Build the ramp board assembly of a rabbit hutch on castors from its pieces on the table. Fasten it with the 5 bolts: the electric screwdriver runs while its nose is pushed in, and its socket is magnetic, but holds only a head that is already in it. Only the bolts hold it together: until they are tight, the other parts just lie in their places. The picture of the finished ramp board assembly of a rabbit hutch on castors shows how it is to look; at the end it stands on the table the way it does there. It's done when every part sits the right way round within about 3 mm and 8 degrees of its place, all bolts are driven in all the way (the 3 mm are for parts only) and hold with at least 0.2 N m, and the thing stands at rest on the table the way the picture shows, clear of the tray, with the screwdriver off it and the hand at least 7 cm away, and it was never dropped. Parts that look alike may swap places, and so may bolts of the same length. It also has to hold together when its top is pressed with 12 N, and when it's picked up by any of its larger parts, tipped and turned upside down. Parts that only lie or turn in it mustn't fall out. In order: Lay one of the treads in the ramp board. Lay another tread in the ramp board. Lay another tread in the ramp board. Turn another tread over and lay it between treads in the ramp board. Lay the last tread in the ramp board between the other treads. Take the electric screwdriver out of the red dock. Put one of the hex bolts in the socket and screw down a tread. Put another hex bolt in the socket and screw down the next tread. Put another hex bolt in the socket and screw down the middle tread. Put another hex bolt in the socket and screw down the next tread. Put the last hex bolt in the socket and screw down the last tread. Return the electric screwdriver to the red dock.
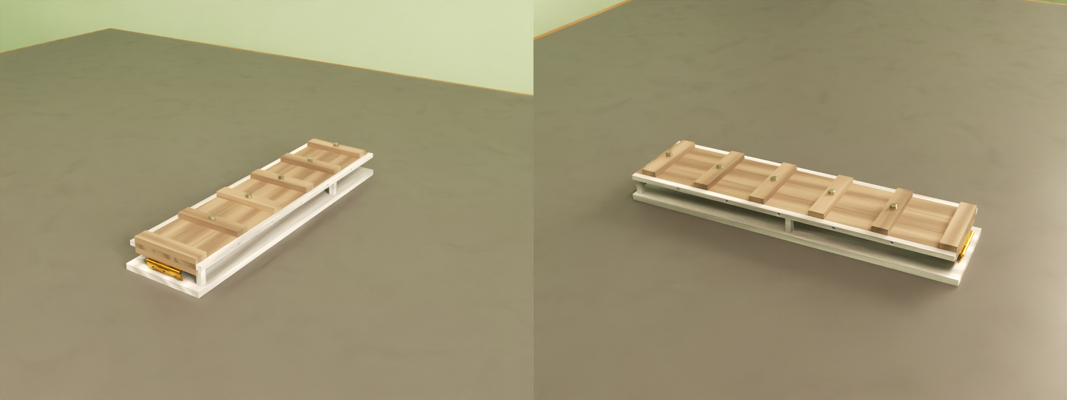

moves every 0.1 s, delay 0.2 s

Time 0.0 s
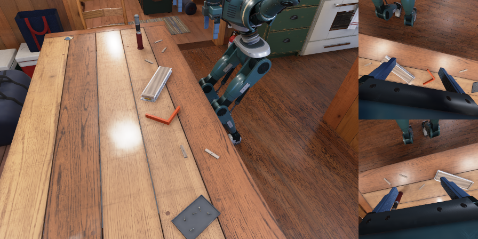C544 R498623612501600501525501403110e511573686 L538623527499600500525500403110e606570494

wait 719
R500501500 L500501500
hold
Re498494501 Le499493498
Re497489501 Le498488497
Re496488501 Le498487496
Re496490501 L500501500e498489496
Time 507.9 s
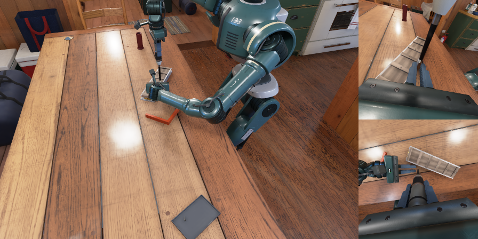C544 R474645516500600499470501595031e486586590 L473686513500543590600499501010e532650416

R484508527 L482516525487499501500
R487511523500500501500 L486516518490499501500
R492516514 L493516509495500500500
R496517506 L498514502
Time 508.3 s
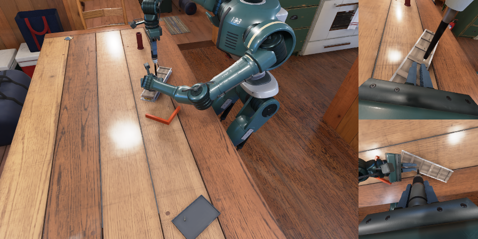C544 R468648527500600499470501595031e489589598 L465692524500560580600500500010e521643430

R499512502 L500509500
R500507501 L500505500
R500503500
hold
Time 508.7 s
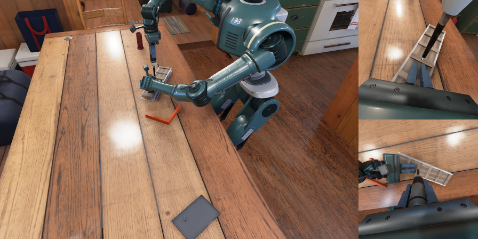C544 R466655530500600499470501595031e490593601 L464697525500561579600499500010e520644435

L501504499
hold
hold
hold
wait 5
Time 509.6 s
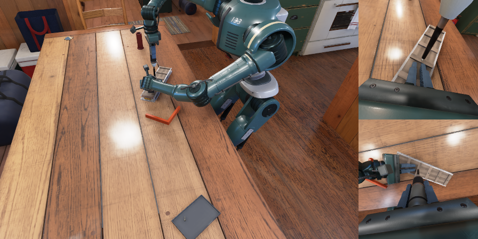C544 R466655530500600499470501595031e490593601 L464697526500561579600500500010e520644436

hold
hold
hold
hold
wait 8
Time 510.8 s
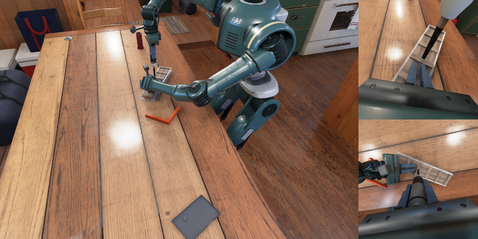C544 R466655530500600499470501595031e490593601 L464697526500561579600500500010e520644436

hold
hold
hold
hold
hold
hold
R500499500
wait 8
R499501500
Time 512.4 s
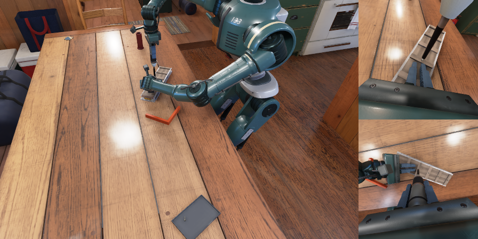C544 R466655530499600499470501595031e490593601 L464697526500561579600500500010e520644436

R499502500
R499502501
R500502501
R500501500
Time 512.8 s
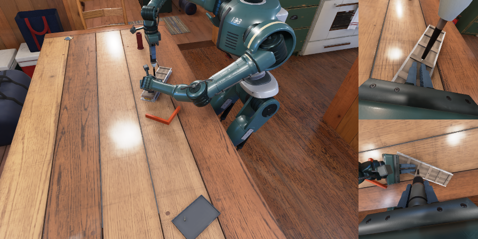C544 R466656530500600499470501595031e490593601 L464697526500561579600500500010e520644436

hold
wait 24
R500501500
R500503500
R500503500
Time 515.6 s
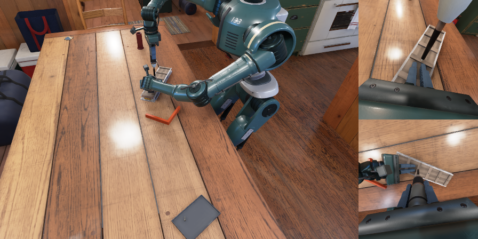C544 R466657530499600499470501595031e490594601 L464697526500561579600500500010e520644436

R500502500
R500502500
R500503500
R500505500
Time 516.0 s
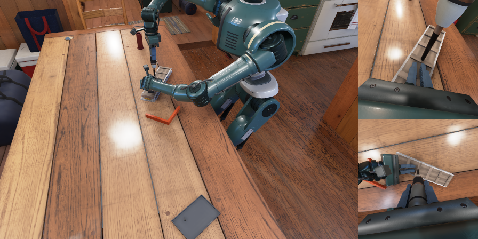C544 R466658530499600499470501595031e490594601 L464697526500561579600500500010e520644436

R499506500
Re500499500
hold
R500504501
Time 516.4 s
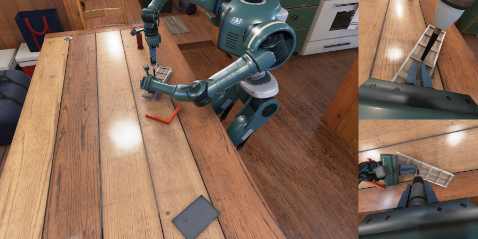C544 R466659530500600499470501595031e490595601 L464697525500561579600500500010e520644436

hold
hold
hold
hold
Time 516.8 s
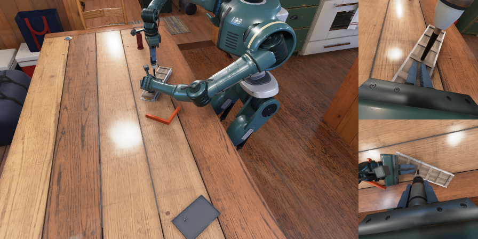C544 R466659530499600499470501595031e490594601 L464697525500561579600500500010e520644436

hold
R500505500
hold
hold
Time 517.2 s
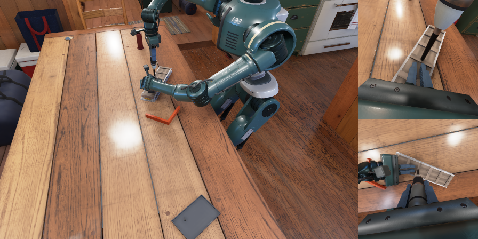C544 R466659530499600499470501595031e490594601 L464697525500561579600500500010e520644436

hold
hold
hold
hold
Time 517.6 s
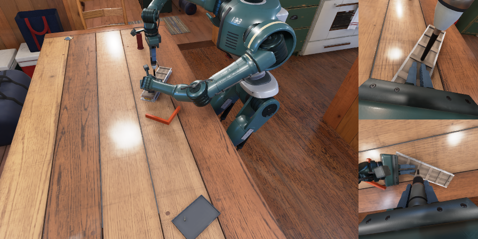C544 R466659530499600499470501595031e490594601 L464697525500561579600500500010e520644436

R499505500
hold
hold
hold
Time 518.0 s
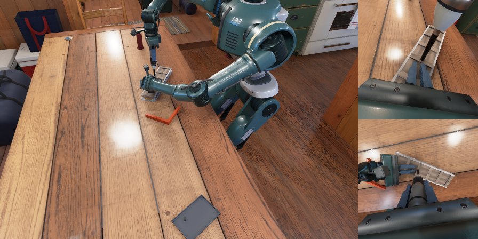C544 R466659530500600499470501595031e490594601 L464697525500561579600500500010e520644436

R500504501
hold
hold
hold
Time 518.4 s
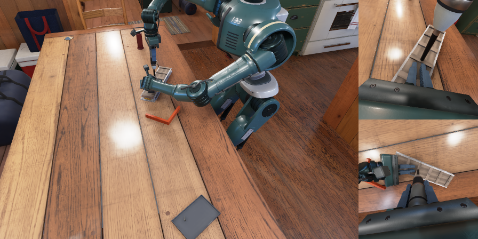C544 R466659530499600499470501595031e490594601 L464697525500561579600500500010e520644436

R500505500
hold
hold
hold
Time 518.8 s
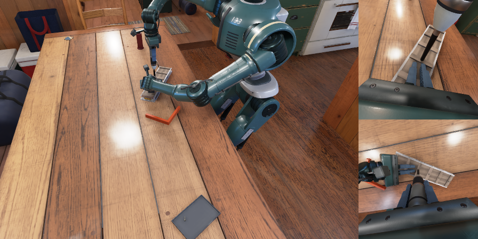C544 R466659530499600499470501595031e490594601 L464697525500561579600500500010e520644436

hold
hold
hold
hold
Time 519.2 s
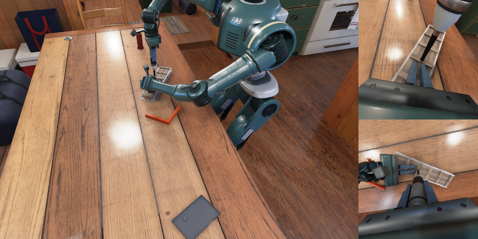C544 R466659530499600499470501595031e490594601 L464697525500561579600500500010e520644436

hold
hold
hold
hold
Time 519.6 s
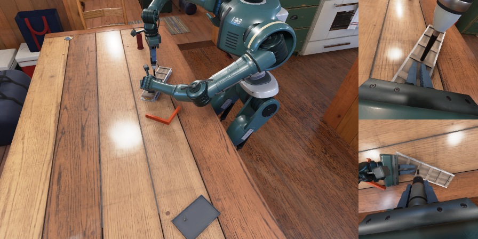C544 R466659530499600499470501595031e490594601 L464697525500561579600500500010e520644436

hold
R499505500
hold
hold
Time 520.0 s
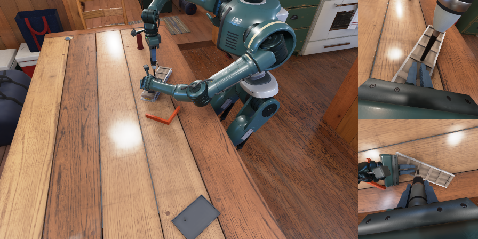C544 R466659530499600499470501595031e490594601 L464697525500561579600500500010e520644436

hold
hold
hold
R500504501
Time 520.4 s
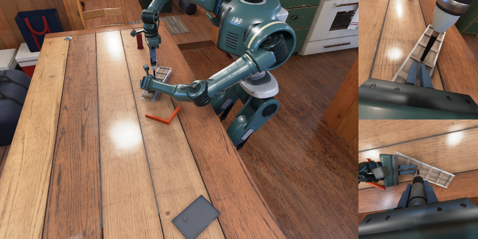C544 R466660530500600499470501595031e490594600 L464697525500561579600500500010e520644436

hold
hold
R500505500
hold
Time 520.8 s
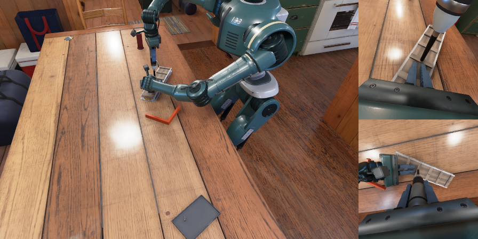C544 R466660530499600499470501595031e490595601 L464697525500561579600500500010e520644436

hold
hold
hold
hold
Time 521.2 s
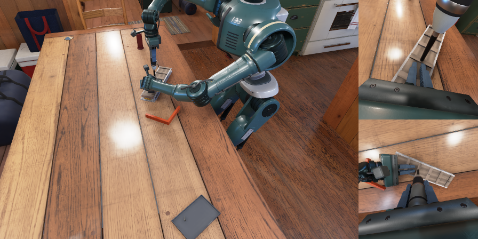C544 R466660530499600499470501595031e490595601 L464697525500561579600500500010e520644436

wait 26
R500502500
R500498500
R500494500
R500491500
R499484500
